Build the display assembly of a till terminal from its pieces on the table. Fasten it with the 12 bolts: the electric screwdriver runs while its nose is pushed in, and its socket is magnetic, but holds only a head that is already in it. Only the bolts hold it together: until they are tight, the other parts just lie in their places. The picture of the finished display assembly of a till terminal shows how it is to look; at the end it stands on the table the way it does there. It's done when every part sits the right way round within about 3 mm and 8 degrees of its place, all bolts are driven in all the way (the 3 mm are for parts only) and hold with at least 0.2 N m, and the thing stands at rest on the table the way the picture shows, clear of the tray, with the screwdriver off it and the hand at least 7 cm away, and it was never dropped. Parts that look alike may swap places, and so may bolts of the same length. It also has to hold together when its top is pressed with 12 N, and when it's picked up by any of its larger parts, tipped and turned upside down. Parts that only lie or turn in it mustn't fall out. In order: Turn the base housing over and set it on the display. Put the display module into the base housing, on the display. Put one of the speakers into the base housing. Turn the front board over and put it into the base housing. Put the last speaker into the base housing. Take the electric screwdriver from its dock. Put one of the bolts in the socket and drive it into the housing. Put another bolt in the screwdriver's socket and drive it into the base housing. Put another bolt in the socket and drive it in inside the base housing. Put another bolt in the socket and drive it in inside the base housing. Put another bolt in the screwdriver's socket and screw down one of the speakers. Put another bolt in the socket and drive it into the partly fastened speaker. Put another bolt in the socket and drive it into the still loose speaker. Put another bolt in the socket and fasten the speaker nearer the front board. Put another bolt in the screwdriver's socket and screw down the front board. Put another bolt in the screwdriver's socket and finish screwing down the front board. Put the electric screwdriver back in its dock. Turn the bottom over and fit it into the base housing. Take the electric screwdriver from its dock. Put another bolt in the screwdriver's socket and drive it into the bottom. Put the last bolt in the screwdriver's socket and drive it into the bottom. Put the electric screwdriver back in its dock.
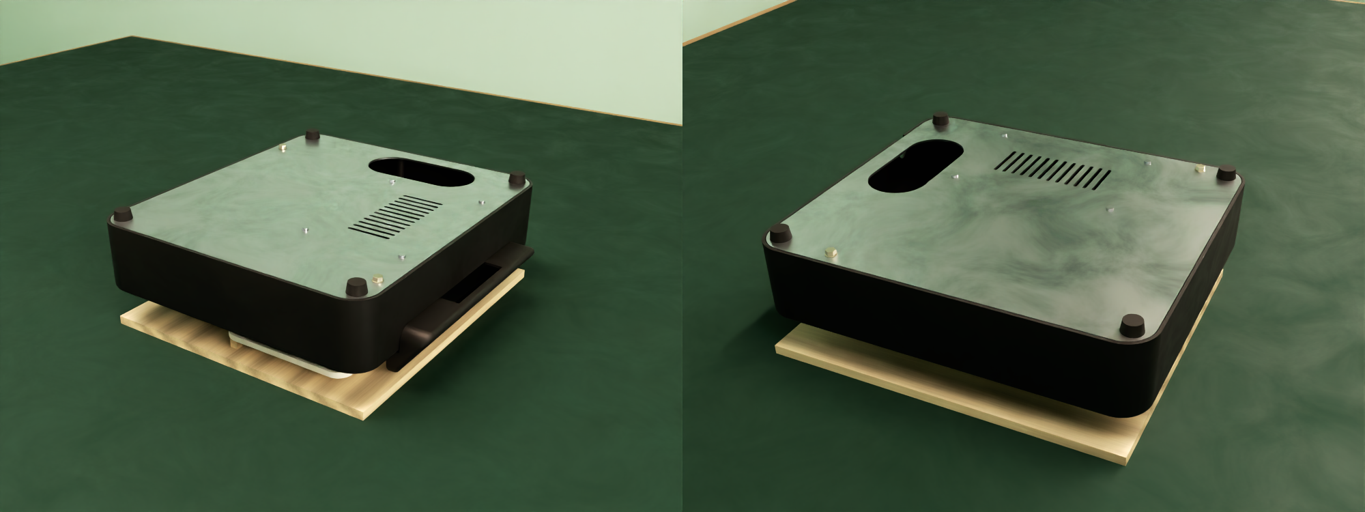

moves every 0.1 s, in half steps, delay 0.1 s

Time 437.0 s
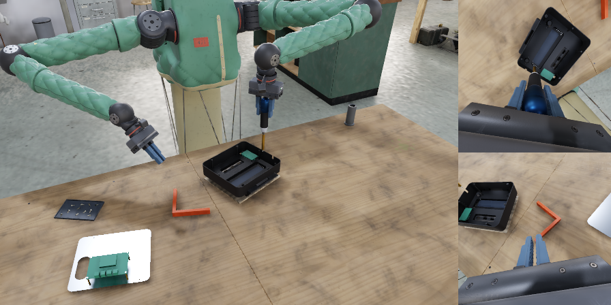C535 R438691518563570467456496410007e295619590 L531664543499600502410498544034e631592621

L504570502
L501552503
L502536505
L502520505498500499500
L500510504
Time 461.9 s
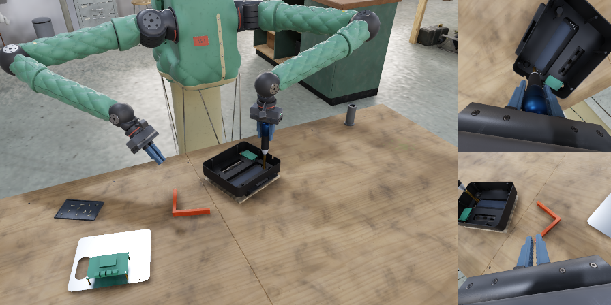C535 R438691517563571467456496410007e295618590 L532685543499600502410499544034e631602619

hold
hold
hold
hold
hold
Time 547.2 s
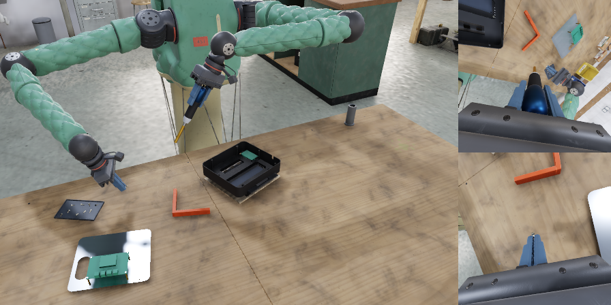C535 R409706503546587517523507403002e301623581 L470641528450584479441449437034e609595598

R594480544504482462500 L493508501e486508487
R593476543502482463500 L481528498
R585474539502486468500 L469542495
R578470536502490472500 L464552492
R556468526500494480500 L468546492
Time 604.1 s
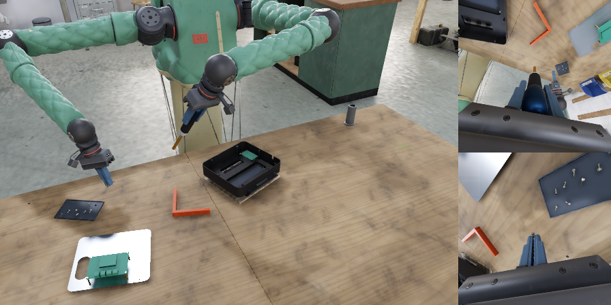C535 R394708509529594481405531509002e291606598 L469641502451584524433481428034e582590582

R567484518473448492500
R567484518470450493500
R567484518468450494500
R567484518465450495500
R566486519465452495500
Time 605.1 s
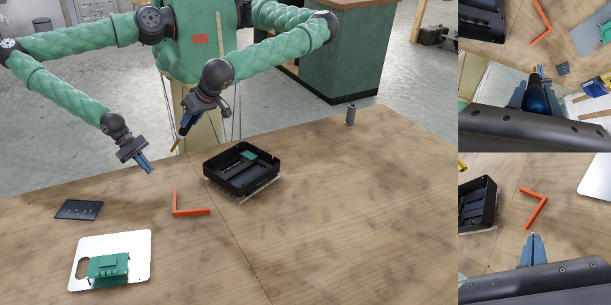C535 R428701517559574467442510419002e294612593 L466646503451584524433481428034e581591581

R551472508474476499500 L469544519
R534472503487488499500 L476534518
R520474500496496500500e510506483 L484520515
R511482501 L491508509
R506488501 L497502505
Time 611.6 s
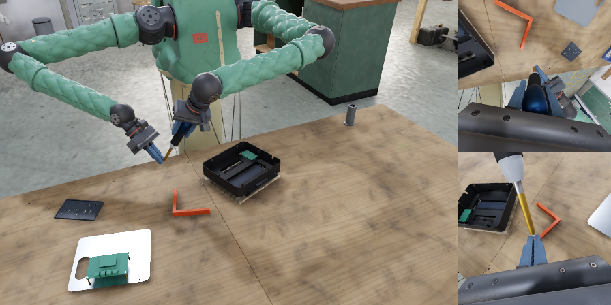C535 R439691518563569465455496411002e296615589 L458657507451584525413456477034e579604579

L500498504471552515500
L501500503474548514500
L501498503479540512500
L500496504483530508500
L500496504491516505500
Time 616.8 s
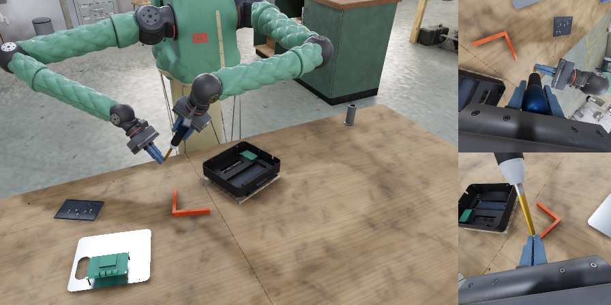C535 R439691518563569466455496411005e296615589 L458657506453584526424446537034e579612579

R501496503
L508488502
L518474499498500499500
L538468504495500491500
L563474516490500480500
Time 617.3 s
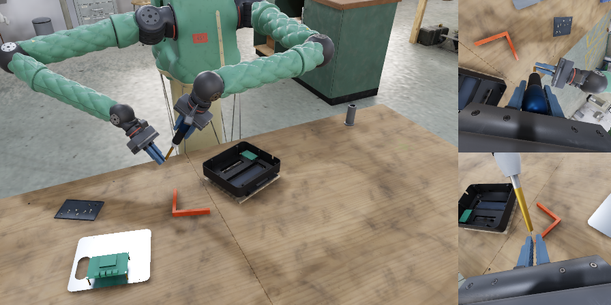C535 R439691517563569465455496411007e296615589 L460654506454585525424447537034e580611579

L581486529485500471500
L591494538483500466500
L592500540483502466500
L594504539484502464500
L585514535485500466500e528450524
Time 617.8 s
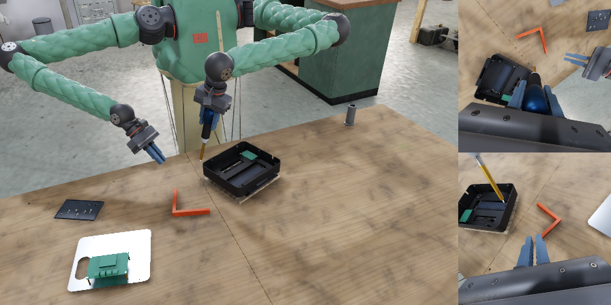C535 R439691518563569465455496411007e296615589 L484653514481598511413478544034e593595587

L568530529488500474500
L549548523491500481500
L527562513
L511566505499500497500
L505564504
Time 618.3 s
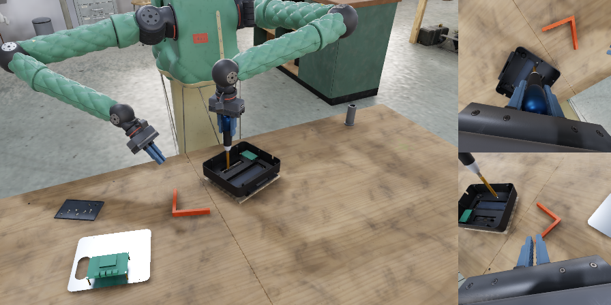C535 R439691518563569465455496411007e296615589 L497666519499600503410498544034e600589592

L500554504
L500540504
L500524504
L498512504
L499504502
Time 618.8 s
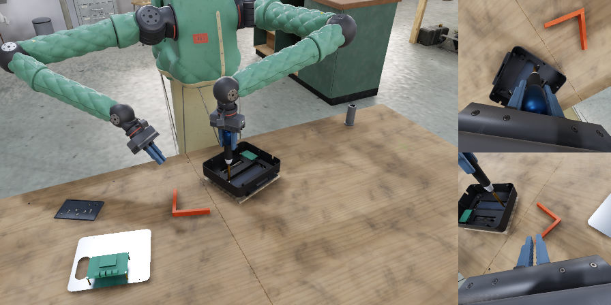C535 R439691518563569465455496411007e296615589 L497679519499600503410498544034e600597591

L502498501498500499500
hold
hold
hold
hold
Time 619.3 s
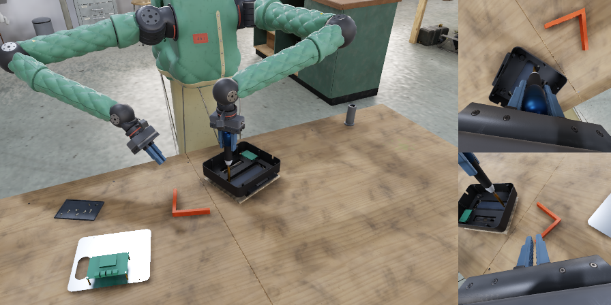C535 R439691518563569465455496411007e296615589 L497680519500600502410499544034e600597591

hold
hold
hold
hold
hold
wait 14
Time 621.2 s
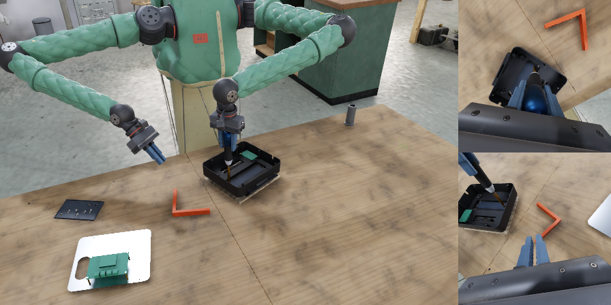C535 R439691518563569465455496411007e296615589 L497680519500600502410499544034e600597591

hold
hold
hold
hold
hold
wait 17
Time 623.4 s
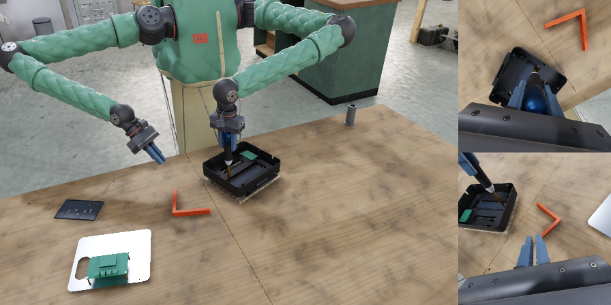C535 R439691518563569465455496411007e296615589 L497680519500600502410499544034e600597591

hold
hold
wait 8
L500498504
L500502504
L500504504
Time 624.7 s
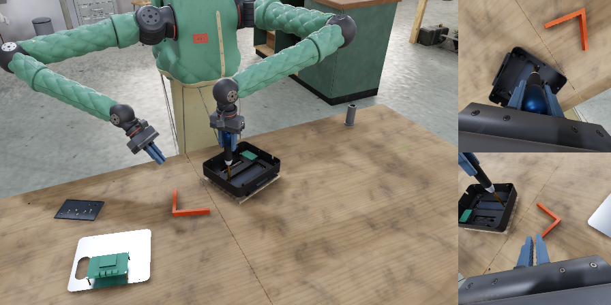C535 R439691518563569465455496411007e296615589 L497680519500600502410499544034e600598591

L500502504
L501500503
L501498503
hold
hold
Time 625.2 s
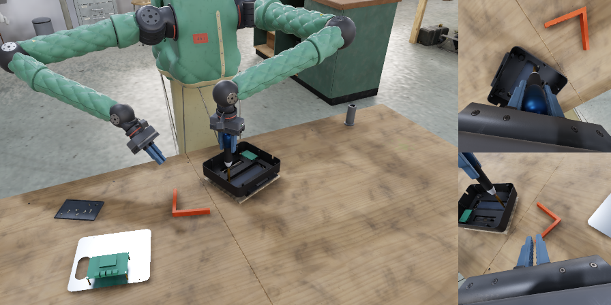C535 R439691517563569465455496411007e296615589 L497682519500600502410499544034e599599590

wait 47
L501496503
L501498503
hold
L501498503
L501500503
hold
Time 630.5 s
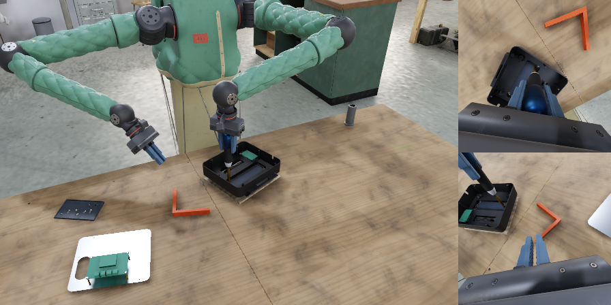C535 R439691518563569465455496411007e296615589 L497682519500600502410499544034e599599590

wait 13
L501498503
hold
hold
hold
hold
hold
hold
hold
hold
hold
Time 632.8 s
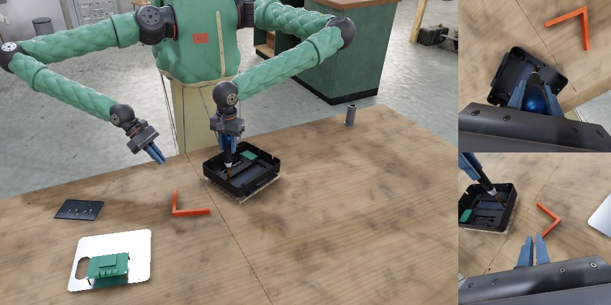C535 R439691518563569465455496411007e296615589 L497682519500600502410499544034e599599590

hold
hold
hold
hold
hold
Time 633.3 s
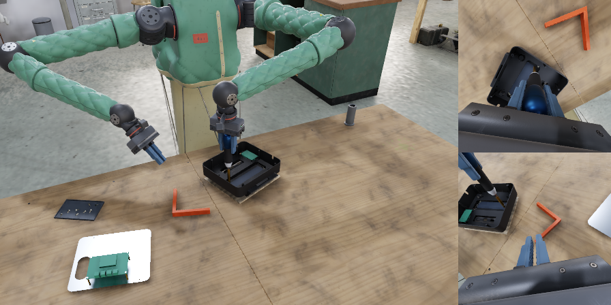C535 R439691518563569465455496411007e296615589 L497682519500600502410499544034e599599590

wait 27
L504498502
hold
hold
L501500503
hold
hold
hold
hold
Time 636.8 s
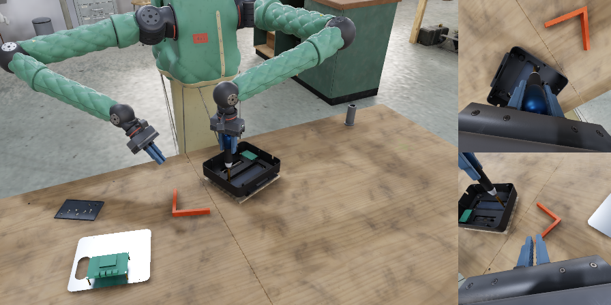C535 R439691518563569465455496411007e296615589 L497683519499600502410498544034e600599590

hold
hold
hold
hold
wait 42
R508498502505502498500 L501500503
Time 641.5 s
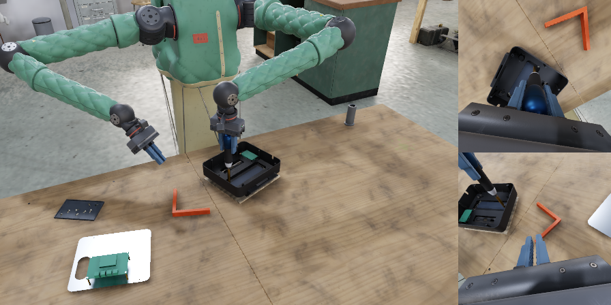C535 R439691518563569465455496411007e296615589 L497683519499600502410499544034e600599590

R521500498518508495500 L501504503
R534502494532514493500 L501506503
R546504491544520490500 L501508503
R553502489552524489500 L501508503
R558502489555526490500
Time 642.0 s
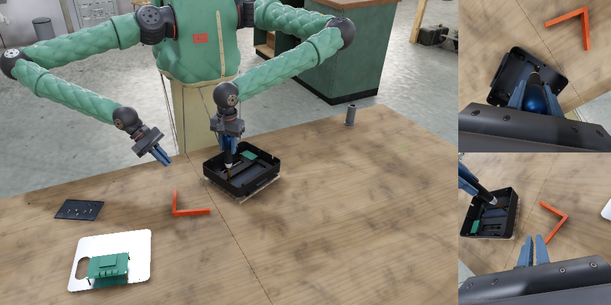C535 R447692515565573477445524420007e303624579 L497684519500600502410499544034e599600590

R558502489556528493500
R556502488557528496500e555544442
R555502490556526497500
R555502490555526499500
R555502490556526502500
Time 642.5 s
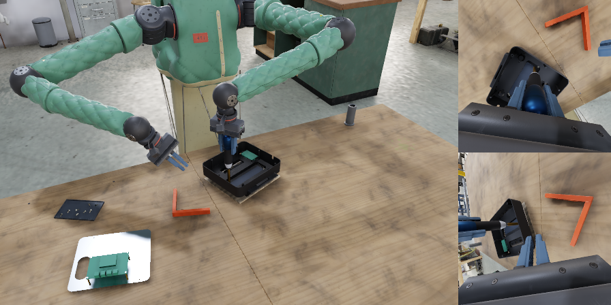C535 R462694512566575501431561460007e316635565 L497684519500600502410499544034e599599590

R556500488556526504500 L501504503
R554500488555524505500
R554500488556524508500
R556500488557524511500e572530449
R556500488559524512500
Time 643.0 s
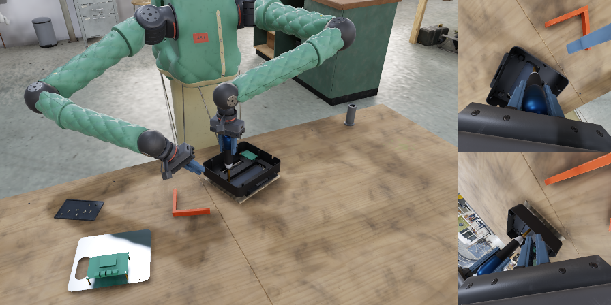C535 R477695507565571526425564514007e333643553 L497684519500600502410499544034e599600590

R556500488558522513500
R553500489554520516500 L501504503
R555500490555520519500
R554498488555518519500
R555504490554516521500 L500504504
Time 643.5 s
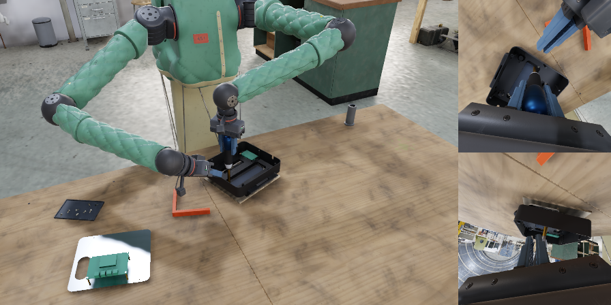C535 R493695503563560550425532558007e352649542 L497684519500600502410499544034e599600590

R553512496548514520500
R547522504535510514500 L501506503
R532532512516506508500 L501504503
R517532515
R508522510 L500504504
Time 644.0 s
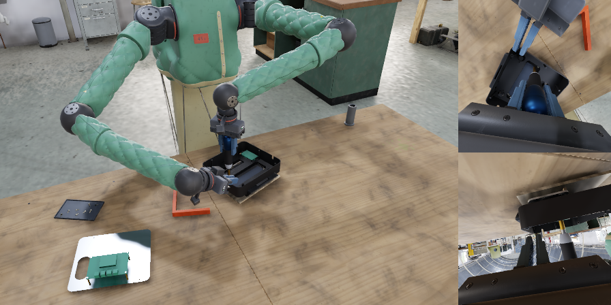C535 R504702503561550562429501570007e364655539 L497684519499600502410499544034e599600590

R502516505
R499512502
R501506503 L501506503
hold
hold
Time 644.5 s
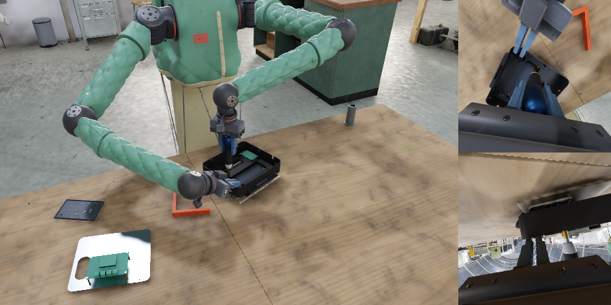C535 R505705504561550562429501570007e365656539 L497684519500600502410499544034e599600590

hold
hold
hold
hold
hold
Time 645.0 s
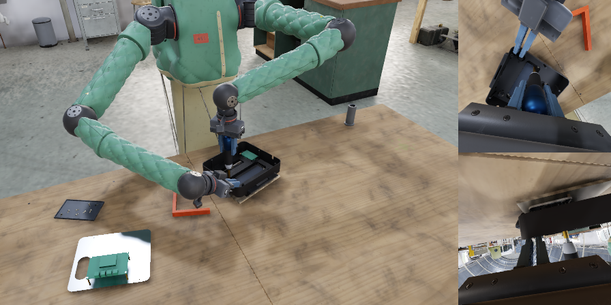C535 R505705504561550562429501570007e365656539 L497684519500600502410499544034e599600590

hold
hold
hold
hold
hold
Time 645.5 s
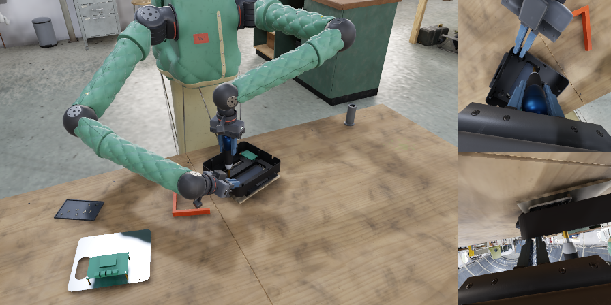C535 R505705504561549562429501570007e365656539 L497684519500600502410499544034e599600590

hold
hold
hold
hold
hold
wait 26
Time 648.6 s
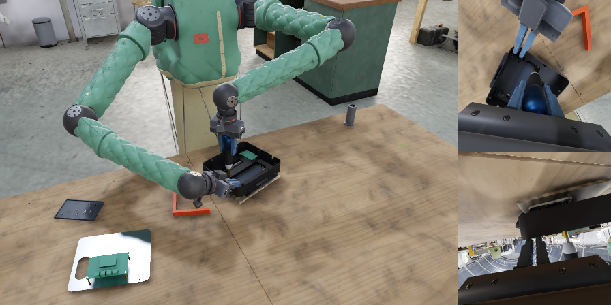C535 R505705504561550562429501570007e365656539 L497684519500600502410499544034e599600590

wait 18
L501500503
L501494503e492502494
L501490503
L501488503
R499502502 L501486503
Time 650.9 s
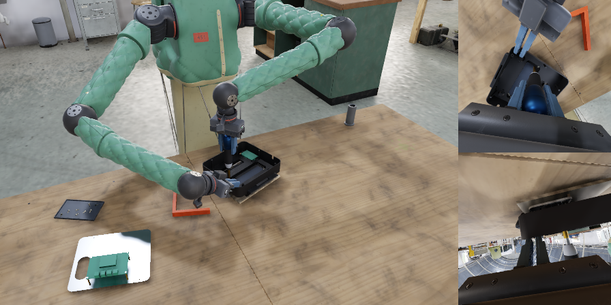C535 R505705504561549562429501570007e365656539 L497683519500600502410499544034e599599590

L501482503
hold
hold
hold
hold
hold
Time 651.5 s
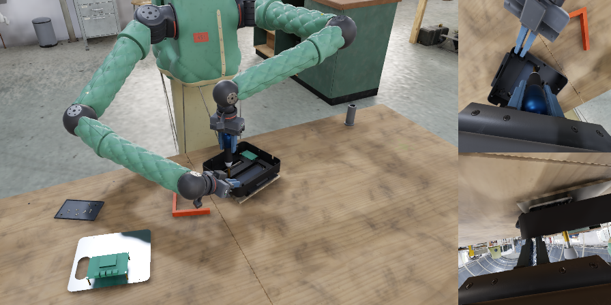C535 R505705504561549562429501570007e365656539 L497682519500600502410499544034e599598590

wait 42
R496496498 L501486503
R488480492 L501468503
R470462484495500502500 L499446502
R445454481489498504500 L499426502
R424466487487496505500 L498414504502496501500
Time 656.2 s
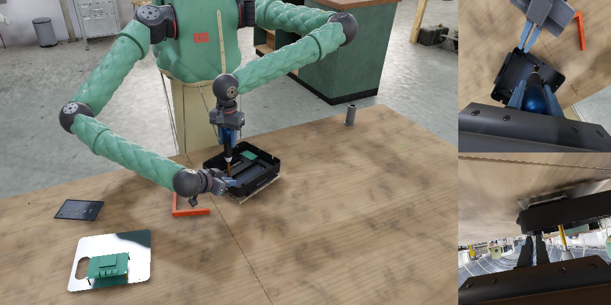C535 R500701501561552560428502570007e362653539 L497674519500600502410499544034e599595591

R409486491481494507500 L492412498504486506500
R402502492478492510500 L481418489506474511500
R401508496477492511500 L467440480510460516500e474498484
R398510497477492511500 L458456472514450517500
R399510495477492511500 L455466473518446517500
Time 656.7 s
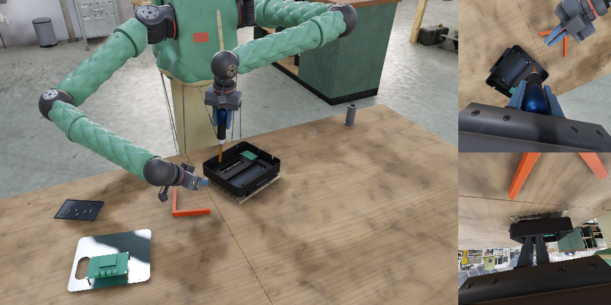C535 R474700499553567552424509564007e345643545 L492655516489599507403488520034e598587591

R401508494477492511500 L456470475518446517500
R400506493477490511500 L459470474521446516500
R399506495479490512500 L458466476524448515500
R401508496479490512500 L456468475526448514500
R397508494479490512500 L457468474529450513500
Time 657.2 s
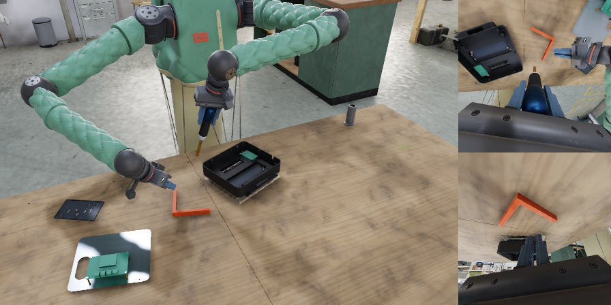C535 R446703496541582541418514555007e329635554 L480647508468593517409475467034e591590586

R400508493479490512500 L460470477528454511500
R400508493480490515500 L467476480524462509500
R399506495480490515500 L475482486519472507500
R399506495481488513500 L486486491514482504500
R397506494481488513500 L493488497507488503500
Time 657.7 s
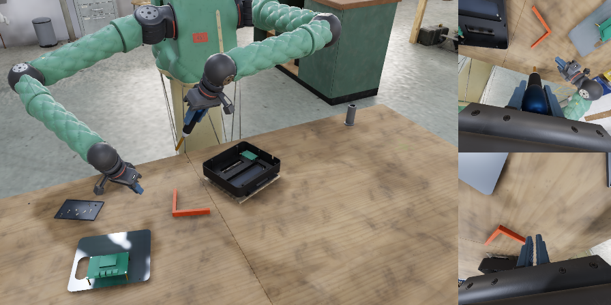C535 R417706494527593527411513544007e315627565 L470642503453585524430480431034e583593582

R399504495480490515500 L497492501504494502500
R397504494480490515500 L499494502
R401504494483488514500
R400504493484488517500
R400506493482488516500
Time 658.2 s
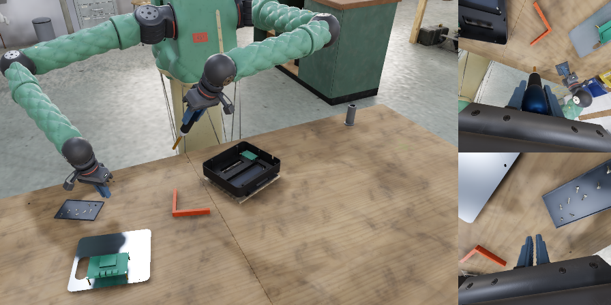C535 R389708492512599512406508532007e303619578 L469641502451584524433482428034e582593581

R401508494482488516500
R408518495484490517500
R429536496488492512500
R457546498492494507500
R480542500
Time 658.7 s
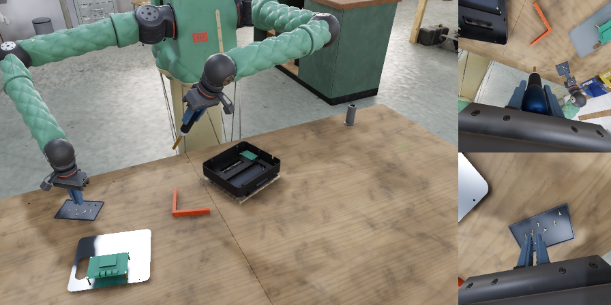C535 R365716490499600499402499522007e297614587 L469641502451584524433481428034e582593581

R493532501
R499518502499500502500
R501508503
hold
R500496504
